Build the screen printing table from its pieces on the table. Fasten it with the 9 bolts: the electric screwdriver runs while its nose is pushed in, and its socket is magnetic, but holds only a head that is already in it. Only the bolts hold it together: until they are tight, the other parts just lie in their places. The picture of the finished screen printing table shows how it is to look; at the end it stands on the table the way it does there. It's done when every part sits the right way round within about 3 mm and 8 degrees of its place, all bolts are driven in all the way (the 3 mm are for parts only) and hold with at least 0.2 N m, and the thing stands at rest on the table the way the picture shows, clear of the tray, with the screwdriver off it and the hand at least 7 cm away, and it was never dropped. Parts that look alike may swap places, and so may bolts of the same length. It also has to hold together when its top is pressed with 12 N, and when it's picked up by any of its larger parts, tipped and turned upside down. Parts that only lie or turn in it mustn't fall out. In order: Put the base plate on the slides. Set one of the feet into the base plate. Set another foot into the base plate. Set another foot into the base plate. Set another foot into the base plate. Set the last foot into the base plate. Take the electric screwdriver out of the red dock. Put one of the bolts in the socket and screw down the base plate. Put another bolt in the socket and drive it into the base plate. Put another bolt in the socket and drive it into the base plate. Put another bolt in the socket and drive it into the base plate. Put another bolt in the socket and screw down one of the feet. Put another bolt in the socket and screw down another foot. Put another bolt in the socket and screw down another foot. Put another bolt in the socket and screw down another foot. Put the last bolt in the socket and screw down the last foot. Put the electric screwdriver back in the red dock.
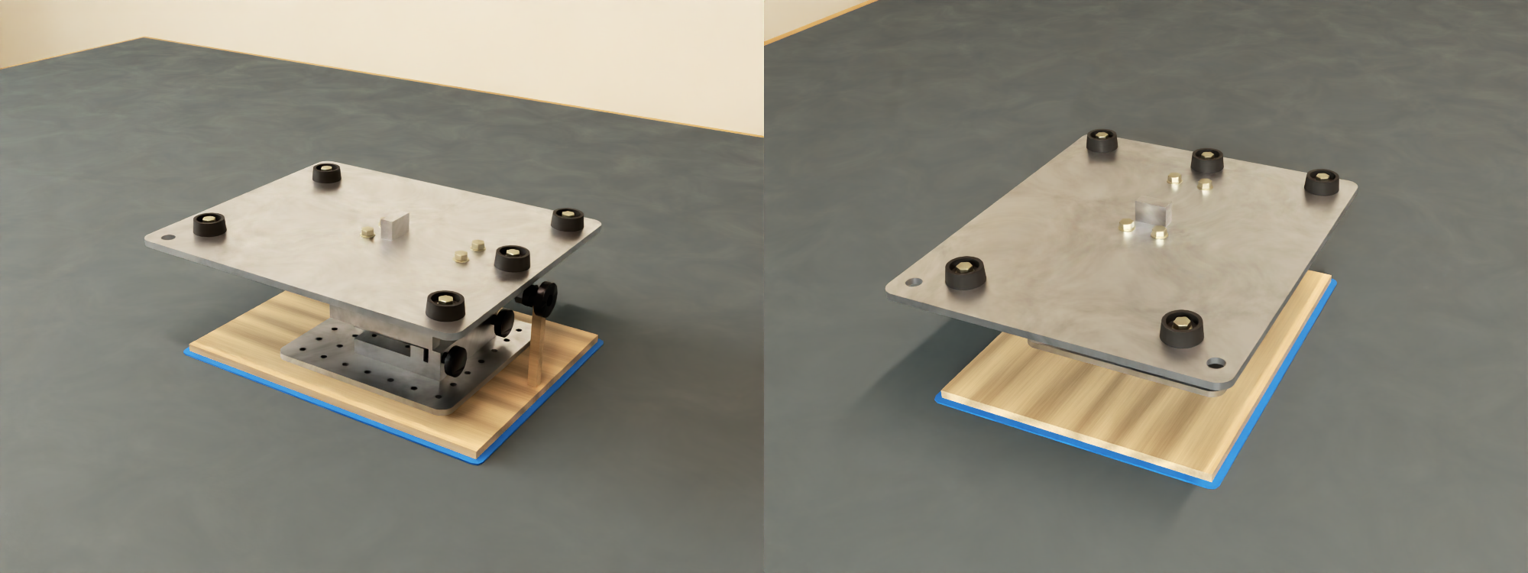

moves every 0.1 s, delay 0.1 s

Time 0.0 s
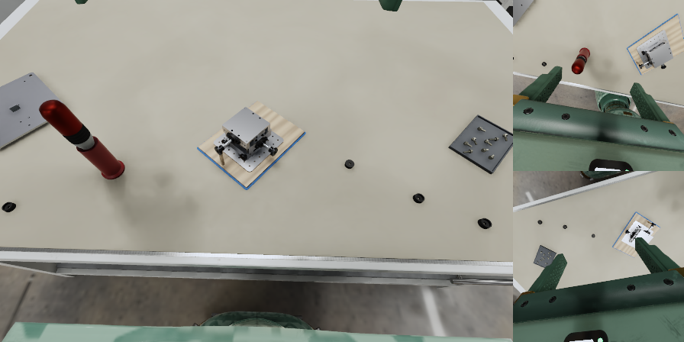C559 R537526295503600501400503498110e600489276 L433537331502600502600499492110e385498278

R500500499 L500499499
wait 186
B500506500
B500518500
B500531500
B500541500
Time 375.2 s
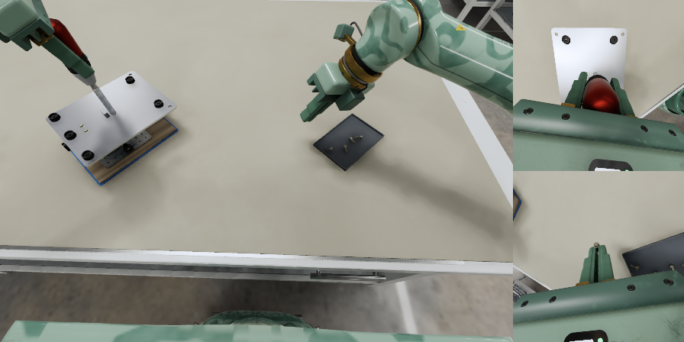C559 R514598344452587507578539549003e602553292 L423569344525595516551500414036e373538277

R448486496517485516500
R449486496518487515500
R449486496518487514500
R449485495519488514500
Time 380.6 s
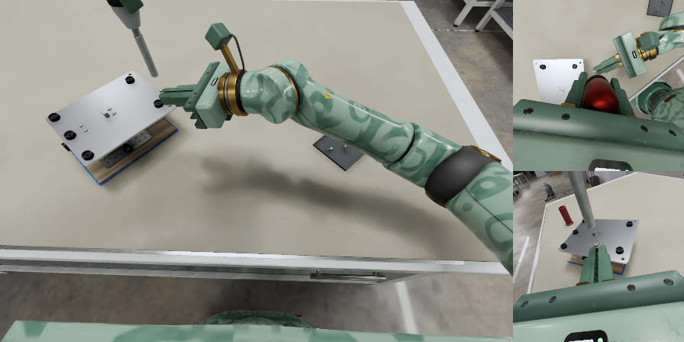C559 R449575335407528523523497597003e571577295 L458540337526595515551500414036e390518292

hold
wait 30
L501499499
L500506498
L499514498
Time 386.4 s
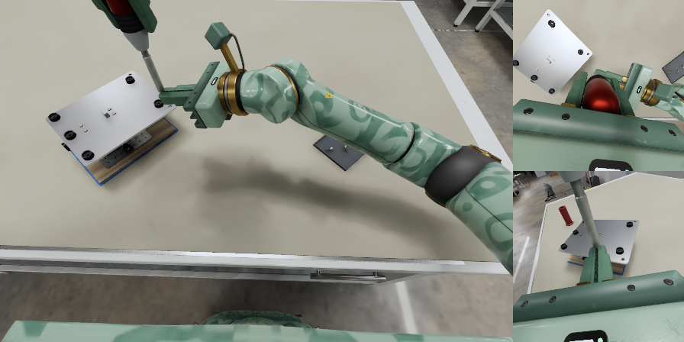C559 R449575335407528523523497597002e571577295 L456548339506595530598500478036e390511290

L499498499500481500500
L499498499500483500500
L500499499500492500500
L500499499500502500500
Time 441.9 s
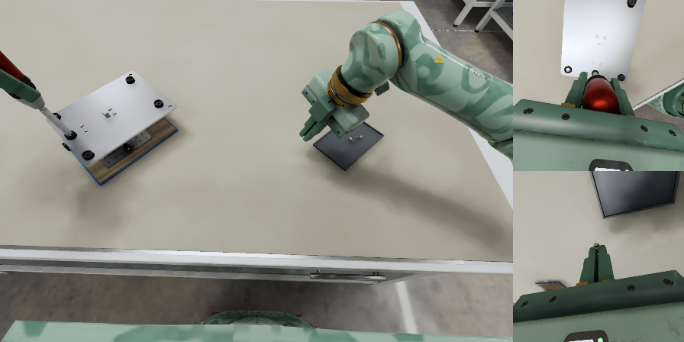C559 R521606338465593509562530427003e599563291 L406569329522595520565501424036e362536257

R482493500508485506500 L500504499
R482494501509486506500
R482494501510486505500
R482493500510486505500 L500504500
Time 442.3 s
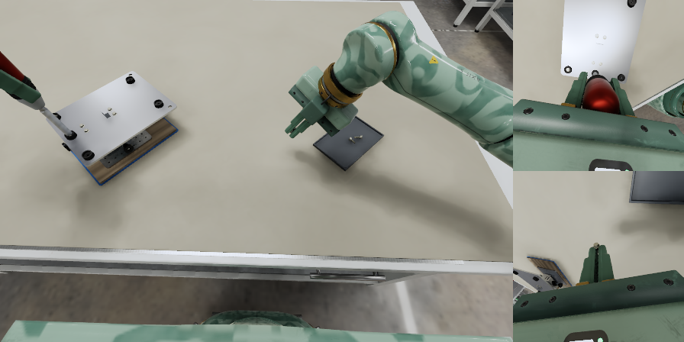C559 R512603339455589512573544448003e597564291 L406569329522595521565502424036e362536256

R482493500510486505500
R482493501510486505500 L500505499
R482493501510486505500
R482493501511487505500
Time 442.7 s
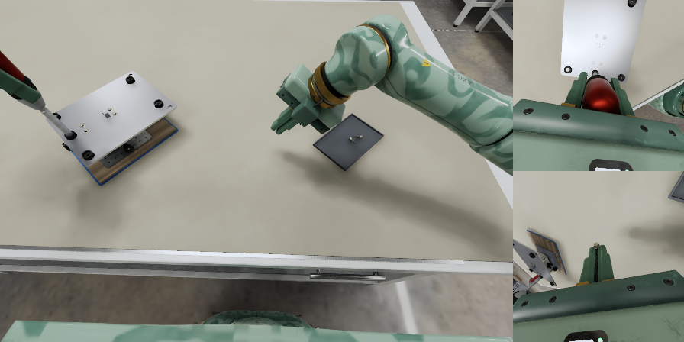C559 R502599339446583514578555472003e595566292 L406569329522595521565501424036e362536257

R482493501512487505500
R482493501512487504500
R482493500512488504500
R482493500512488504500
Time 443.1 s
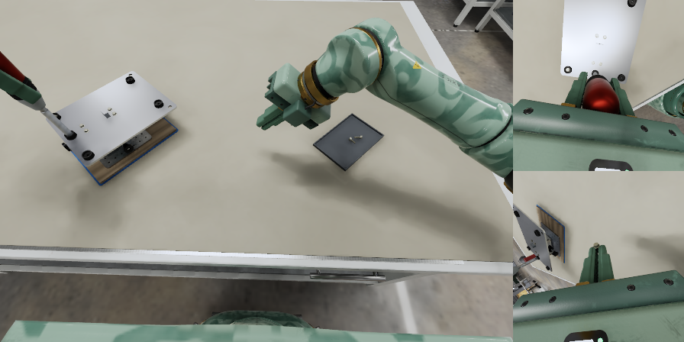C559 R494596339438577516577563498003e592567293 L406569329522595521565502424036e362536256

R482493501513488504500 L500505500
R482493501513488504500
R482493500513489504500
R483493501514489504500
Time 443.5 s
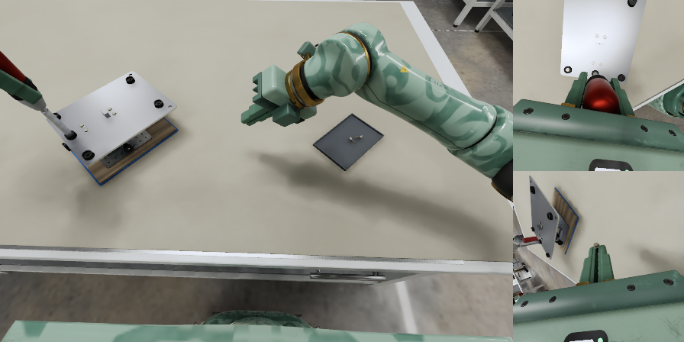C559 R485592339430570518572566524003e590569293 L406570329522595520565501424036e362536257

R483493501514489504500 L500504499
R482493500514490504500
R482493500514490504500
R482493501515490504500
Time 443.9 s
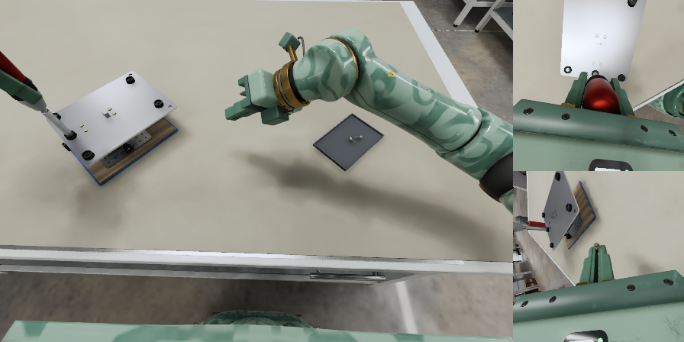C559 R477588338424561519562562549003e587570294 L406570329522595521565502424036e362536256

R483493501515491503500
R483493500515492503500
R482492500516492503500
R482493501516492503500
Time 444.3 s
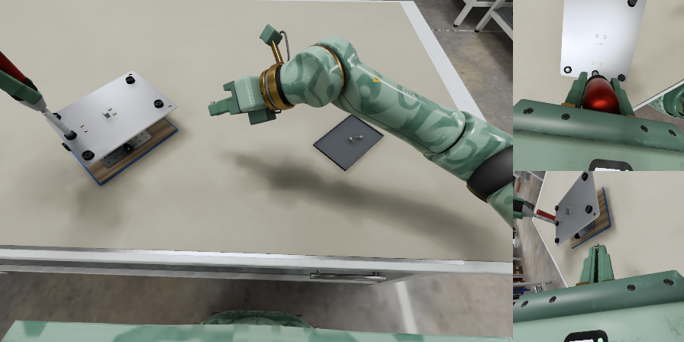C559 R469584338418553521551551570003e583572295 L406570329522595521565501424036e362536256

R483493501516492503500
R483492500516492503500 L500503499
R483492500516493503500 L500501499
R483492500516493503500 L500498499
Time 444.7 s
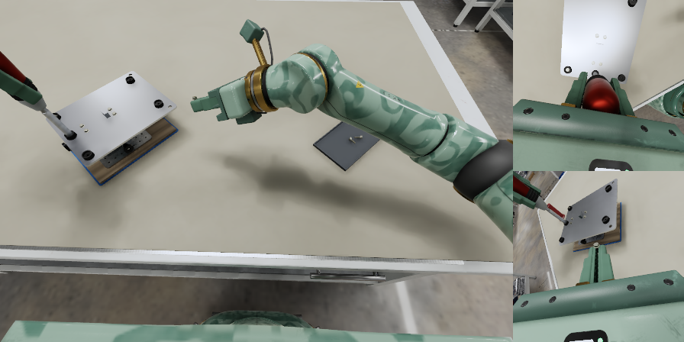C559 R461580337413544522539534586003e579573295 L406570329522595521565501424036e362536256

R483493500516494503500 L500496499
R484493500517494503500 L500496499
R484492500517495503500
R487493499514496503500
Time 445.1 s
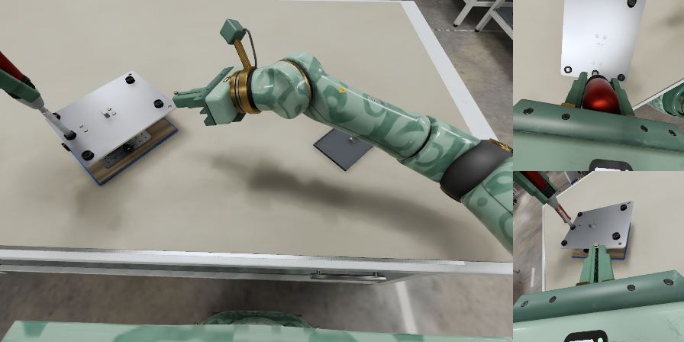C559 R453577336409535523529512595003e575574296 L406569329522595520565501424036e362536256

R489495499511497502500
R494497500507498501500
R498498499
L500499499
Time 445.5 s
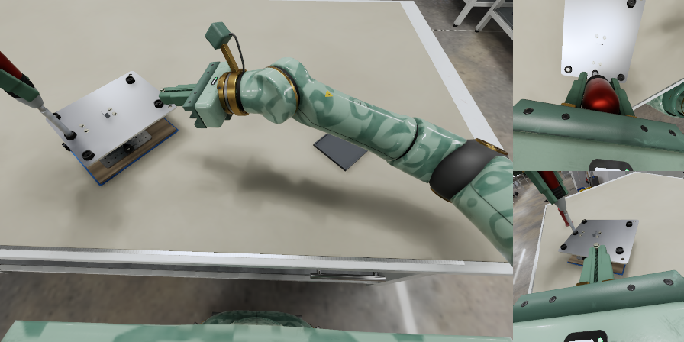C559 R449575336407528524524497597003e572574296 L406568329522595520565501424036e362536257

R500499499
hold
Re496509496 Le502518506
hold
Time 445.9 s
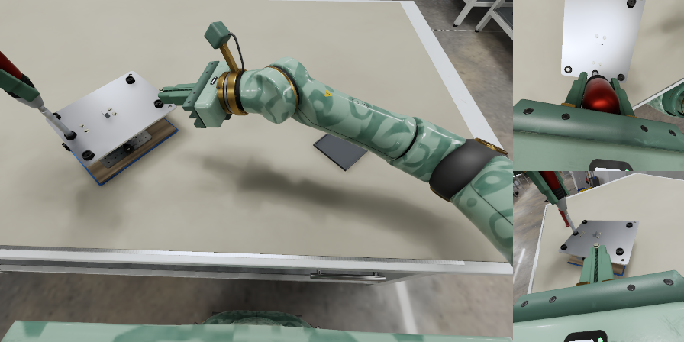C559 R449574335407528524524496597003e572574296 L406568329522595520565501424036e362536257

hold
hold
hold
hold
hold
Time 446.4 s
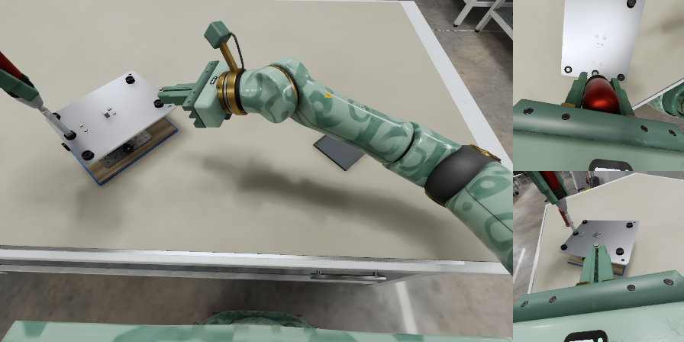C559 R448574335407528524524497597003e571576295 L406568329522595520565501424036e363540258

hold
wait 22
L500497499
L500493499
L503488500
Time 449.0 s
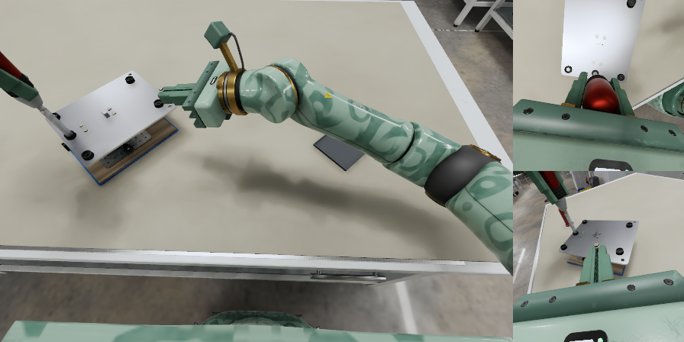C559 R449574335407528524524497597003e571576295 L406568329522595520565501424036e363540258

L510480501500501500500
L520475503500502500500
L534476504500504500500
L543478504500504500500
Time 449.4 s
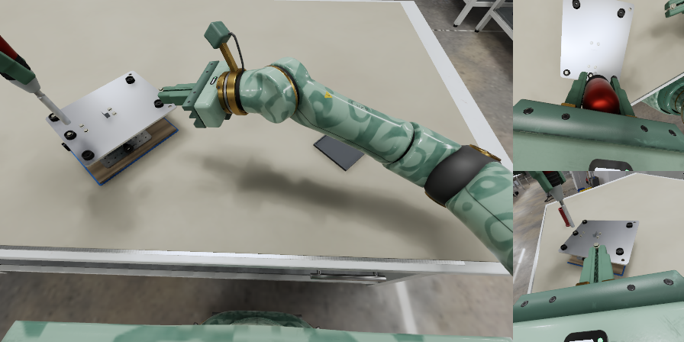C559 R449574335407528524524497597003e571577295 L412559330523595519563501422036e365538263

L544478503500504500500
L543478503500504500500
L543479504500504499500
L544479505501505499500
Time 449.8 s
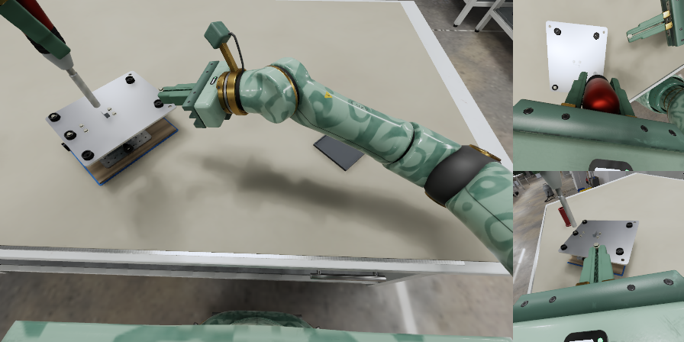C559 R449574335407528524524497597003e571577295 L432551332523596517558501419036e373534277

L545478506501505500500
L543478506500504500500
L539480506500504499500
L531486504501503499500
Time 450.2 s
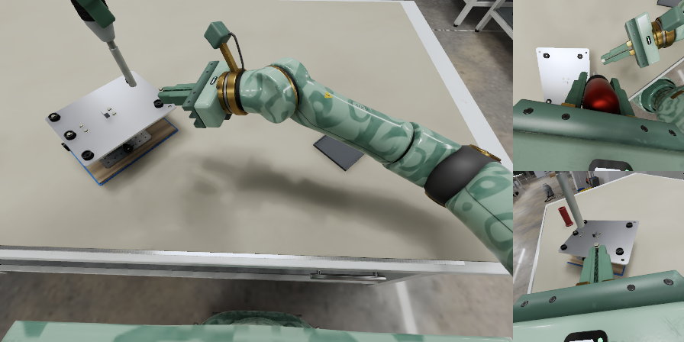C559 R448574335407528524524497597003e571577295 L450542335524596516553500415036e384526290

L519495502501502500500
L508501501
L502501500
hold
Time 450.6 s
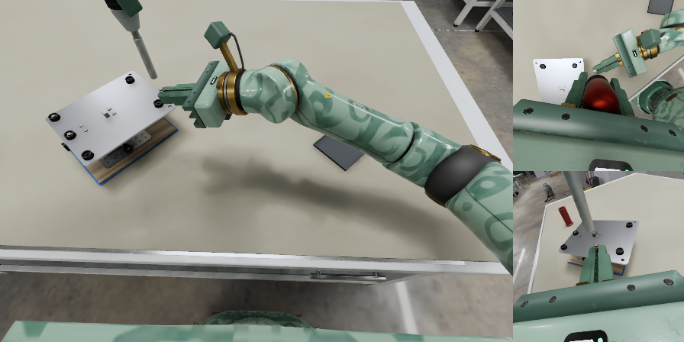C559 R449574335407528524524497597003e571576295 L458541336525596516550501414036e391524295

hold
hold
L500499499
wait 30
L501503499
L501509500
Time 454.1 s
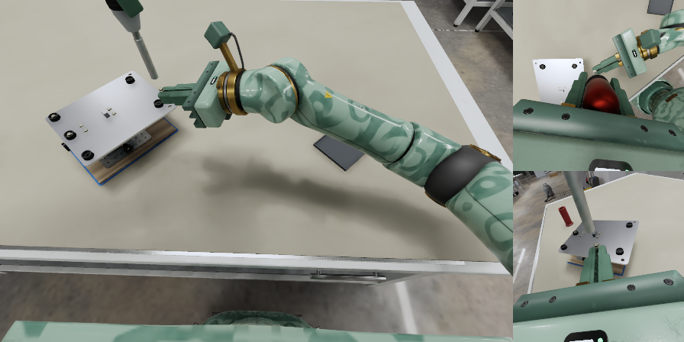C559 R449574335407528524524497597003e571576295 L458541336525596516550501414036e391524295

L500511500
L500508500
L500505499
L499503499
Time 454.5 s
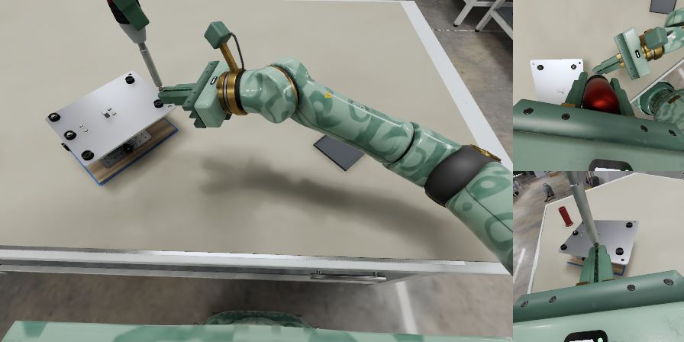C559 R449574335407528524524497597003e571576295 L458545337525596516550501414036e391527295

hold
L500499498
L502499498
L502499500
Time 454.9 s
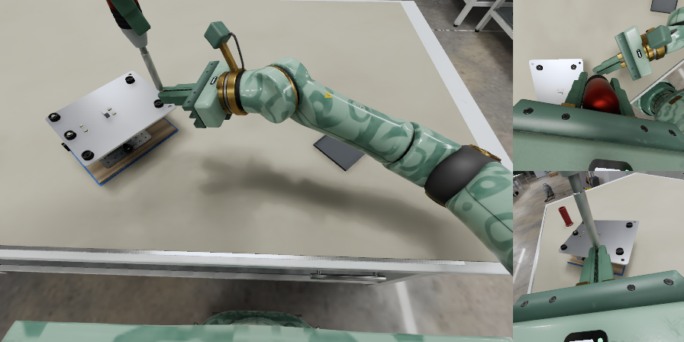C559 R449574335407528524524497597003e571576295 L458546337525595516550501414036e390528295

hold
L499500499
L499500499500495499500
L499499500500487500500
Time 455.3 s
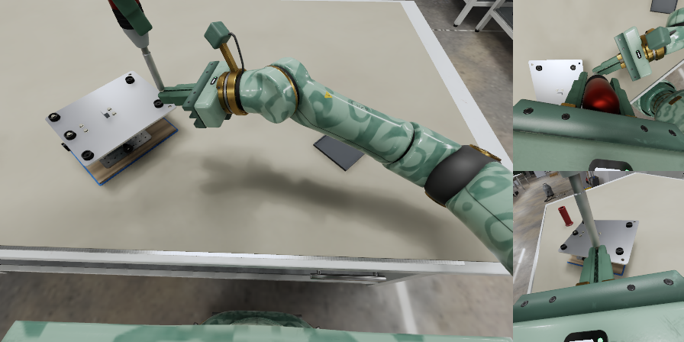C559 R449575335407528524524497597003e571576295 L458547337525595516550501414036e390528295

L500499500500482500500
L499499500501481500500
L499498499501481500500
L499497500500482500500
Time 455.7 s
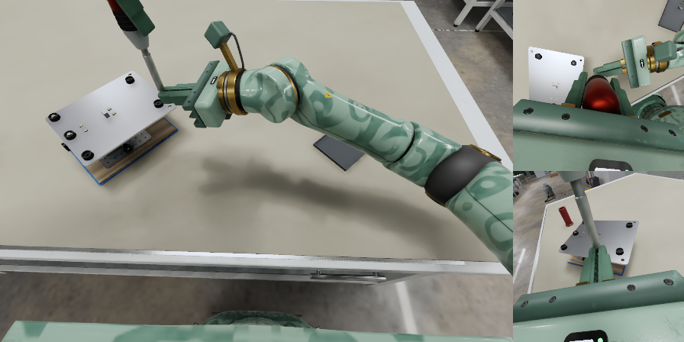C559 R449574335407528524524497597003e571576295 L458547338521595521569501428036e390525294

L499497500500482500500
L499498500500481500500
L499498499501481500500
L499497499501482500500
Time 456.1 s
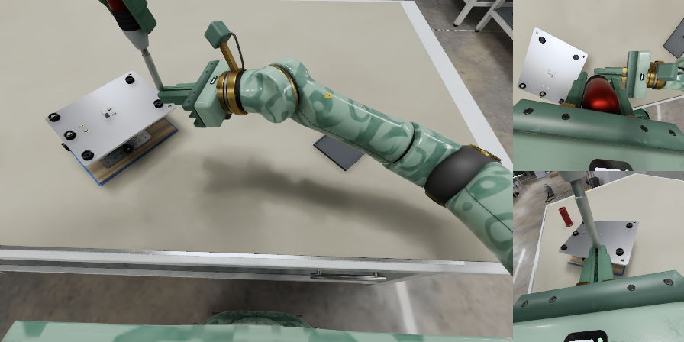C559 R448574335407528524524497597003e571577295 L457547338514595526587501450036e390521293

L499497500500482500500
L499497500500482500500
L499498499501481500500
L498498499501481500500
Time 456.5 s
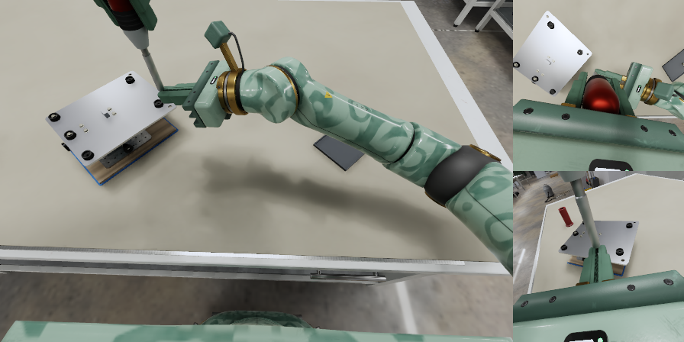C559 R449574335407528524524497597003e571577295 L456547339507595529597501476036e391516293

L498497499500482500500
L499497499500482500500
L500498499
L500498499501501500500
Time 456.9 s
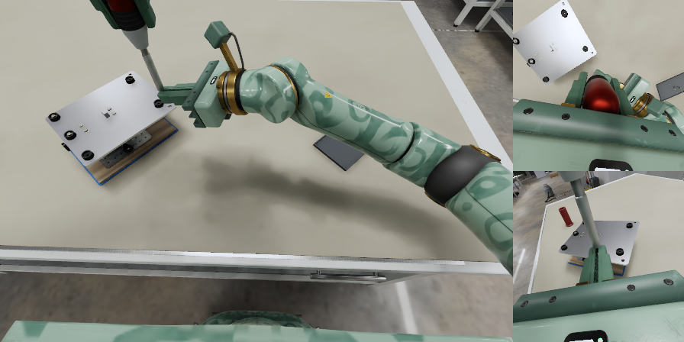C559 R448574335407528524524497597002e571577295 L455547339498595530600500504036e393511292

L500499499500507500500
L500499499500508500500
L501498499
L501497499500502500500
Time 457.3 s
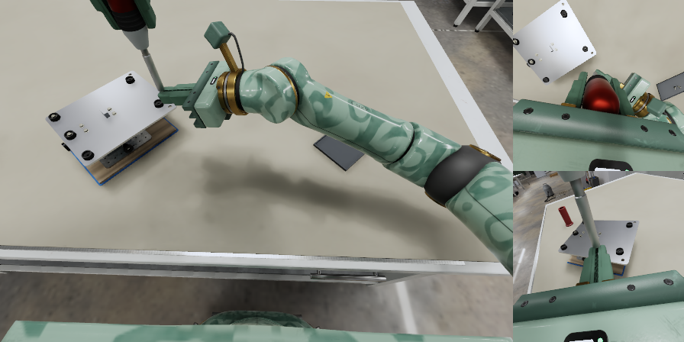C559 R449574335407528524524497597003e571577295 L456547339500595530600500499036e392512292

hold
L500498499
hold
hold
Le500466484
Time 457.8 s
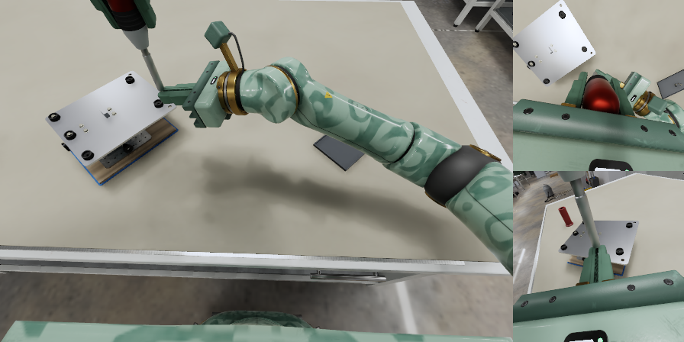C559 R449574335407528524524497597003e571577295 L456547339501595530600500497036e392512292

hold
L500496498501500500500
hold
hold
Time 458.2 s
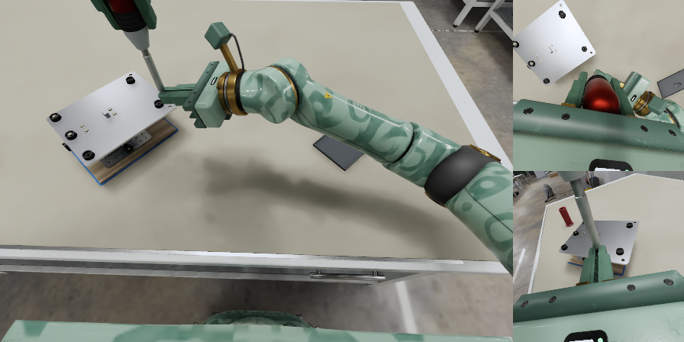C559 R448575336407528524524497597003e571577296 L456547339500595530600501497036e392504289

hold
hold
hold
hold
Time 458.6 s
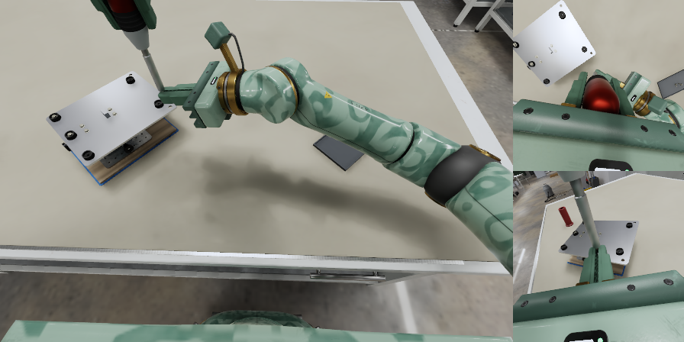C559 R449575336407528524524497597003e571577295 L456547339501595530600500497036e392504288

hold
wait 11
R500500499500500500514
R500500499500500500513
hold
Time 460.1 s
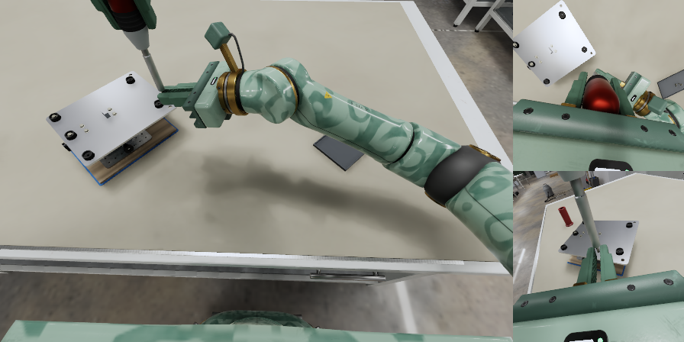C559 R449575335407528524524497597017e571577295 L456547339501595530600501497036e392504288

hold
R501498499 L500498499
R508496497 L498492498500502500500
R517494494501500499495 L495486496499504500500
R529498493500500495500 L484493489498513500500
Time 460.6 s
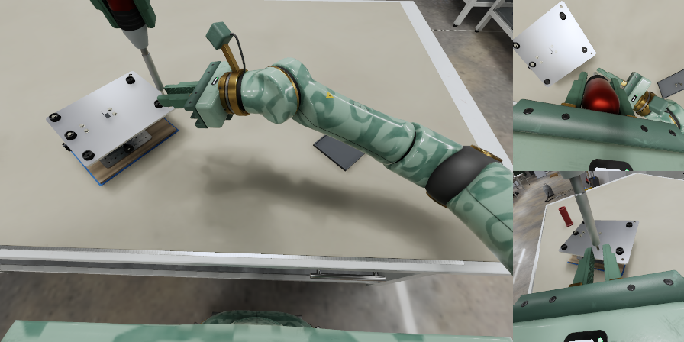C559 R450574335407528524524497597016e572577295 L455546339501595530600501495036e392504288

R539504495499499490500 L471508481498524501500
R542511499498498486500 L462517476498530501500
R542516503498498483500 L459518474498532500500
R542518504498498481500 L458517475499532500500
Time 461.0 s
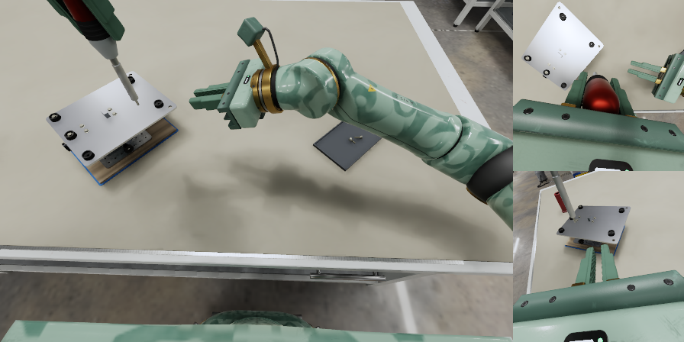C559 R465577334411540523523494597011e585571294 L445548332509596527594501465036e380512280

R542517503498498481500 L458518477500532500500
R542516503498498481500 L461518479500531499500
R542515503498498481500 L467517480501528499500
R543514503497497481500 L476515485501520499500
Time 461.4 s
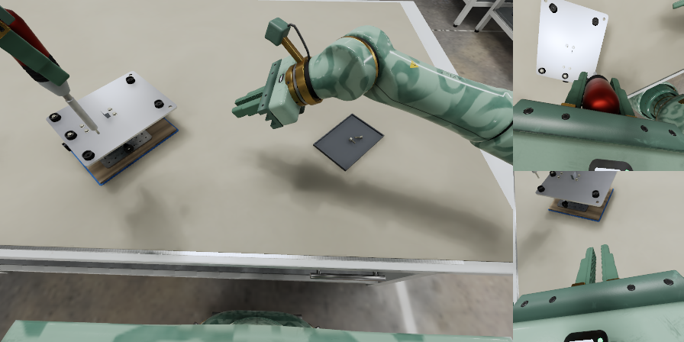C559 R483586336425563520518491598011e596560294 L427556321521596519567500426036e366525264

R544514502497497481500 L486512491501512500500
R545514503497497481500 L493507496
R545513504497497481500 L498502499500501500500
R544513504496497482500 L500499499
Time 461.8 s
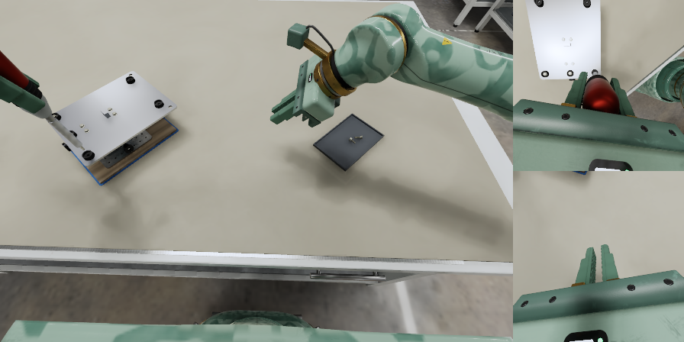C559 R502594337444582515512490599011e602551293 L420562317525595516550501414036e362530255

R543514504496497482500
R544514503496497481500
R546513504497497481500
R546513504496497481500
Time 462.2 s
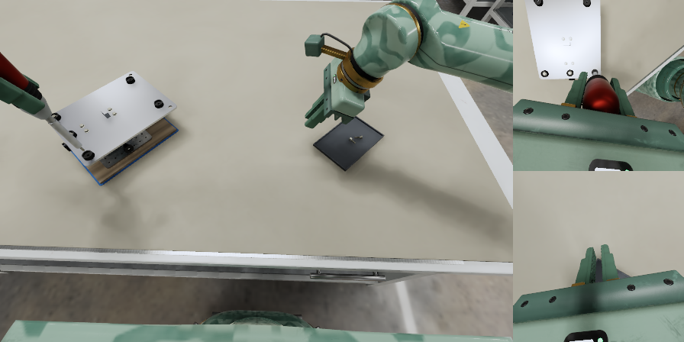C559 R522601338467594508505493600011e604543292 L420562317525595516551501414036e362530255

R546513503496497481500
R544513503496497482500
R542512503496497483500
R534509502496497486500
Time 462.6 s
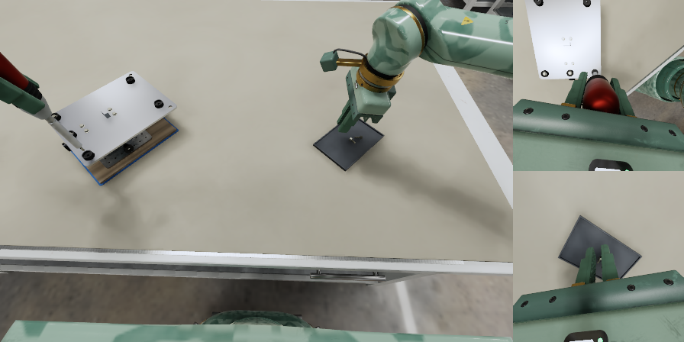C559 R543608340493600502500498600011e605538292 L420562317525595516551501414036e362530255

R525507501497498489500
R514504500498499493500
hold
R501499499
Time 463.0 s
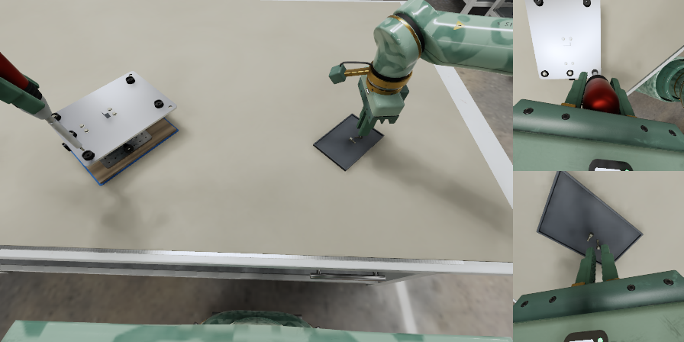C559 R555612340509600498496503600011e603536293 L420562317525595516551501414036e362530255

hold
hold
hold
hold
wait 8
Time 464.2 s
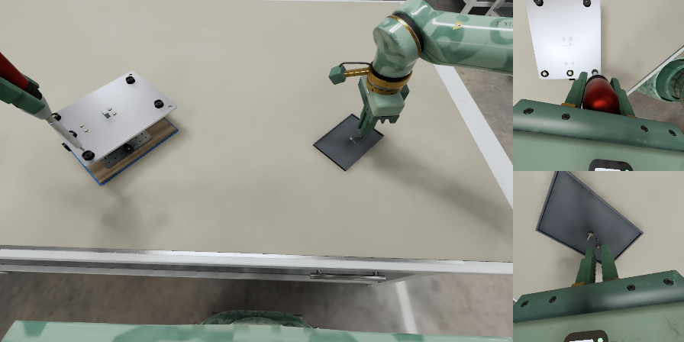C559 R555612340509600498496503600011e603535294 L420562317525595516551501414036e362530255

hold
hold
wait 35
R500499500500501500500 L500499499
R499500499500506500500 L499503499
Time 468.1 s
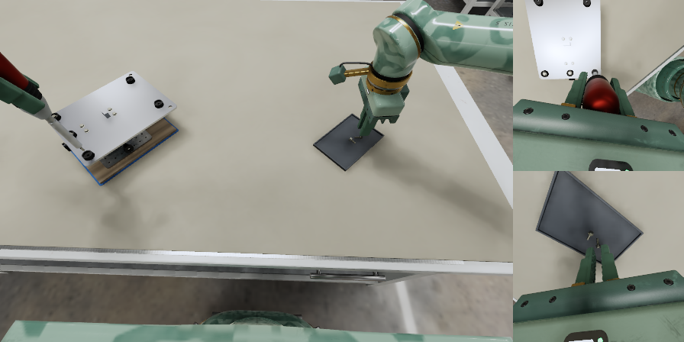C559 R555612340509600498496503600011e603536294 L420562317525595516551501414036e362530255

R498500497500512501500 L499507499
R498499496500515501500 L500508499
R498499497501516500500 L500506499
R498499497501516500500 L500504499
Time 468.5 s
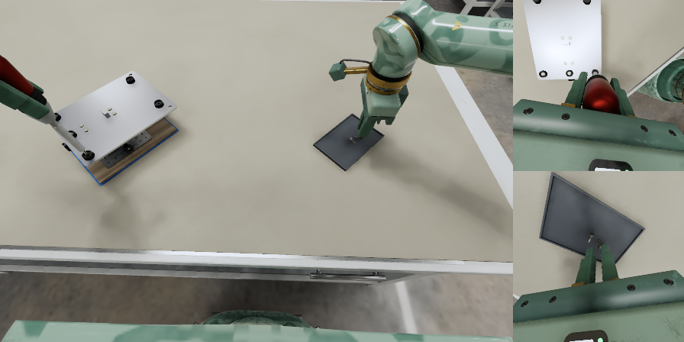C559 R554612340508600496512503599011e603536293 L420565317525595516551501414036e362531254

R497499496500517500500 L500502499
R498500496500517500500
R498500497500516500500
R498500496500516500500
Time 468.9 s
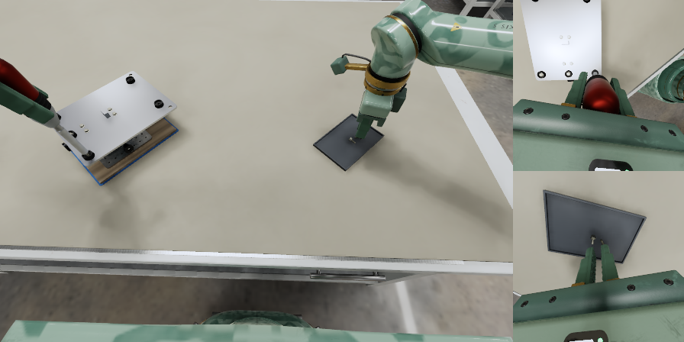C559 R552612339507600495536502593011e603538293 L420567317525595516550501414036e362531254

R497499496500516500500
R497499497500515500500
R498500497500513500500
R499500498500508500500
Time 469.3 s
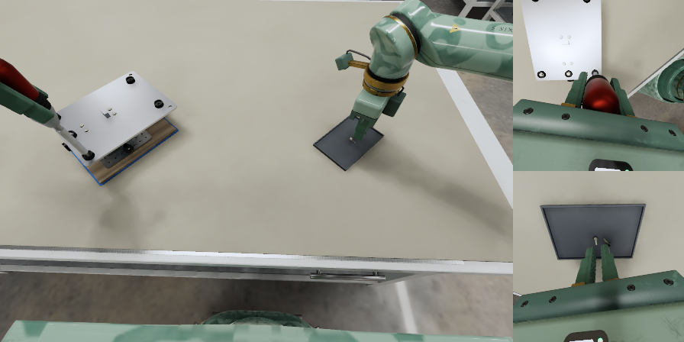C559 R551612339506600493557502582011e603539293 L420567317525595516551501414036e362531254

hold
hold
hold
Le500510503
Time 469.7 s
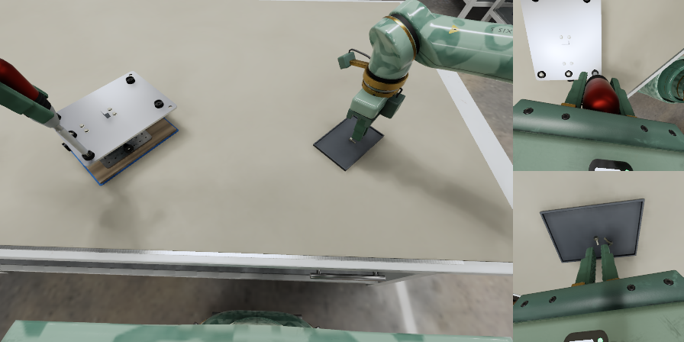C559 R551612339505600493563502577011e603539293 L420567317525595516551501414036e362531254

Re499497501
Le500504501
hold
hold
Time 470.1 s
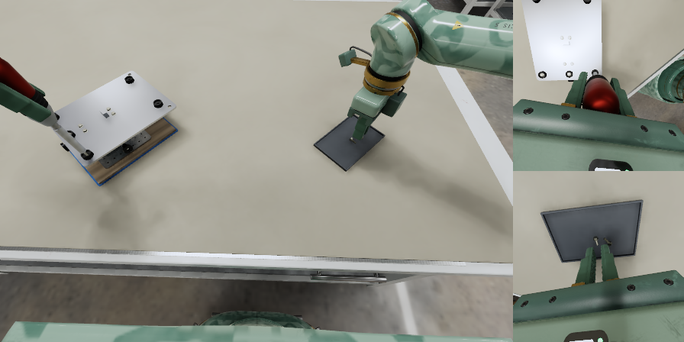C559 R551611338505600493563502578011e603537293 L420565316525595516551501414036e362531254

hold
hold
hold
hold
